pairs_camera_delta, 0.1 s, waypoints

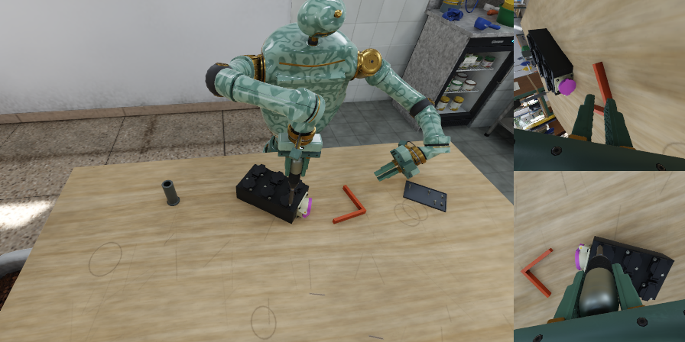R 111 1 758, -1 72 69, -100 -3 3, 34. L 455 17 971, -80 51 32, 60 73 33, 15. Base. Camera 797, 1 -69 -72

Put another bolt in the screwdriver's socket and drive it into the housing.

R: position x=+0 y=+3 z=+3 rotation rx=+0.0 ry=+0.4 rz=+0.3 grip=-10 | L: position x=+26 y=+3 z=+0 rotation rx=-13.8 ry=+14.6 rz=+3.3 grip=-4 | base forward=+0 left=+0 turn_left=+0.0
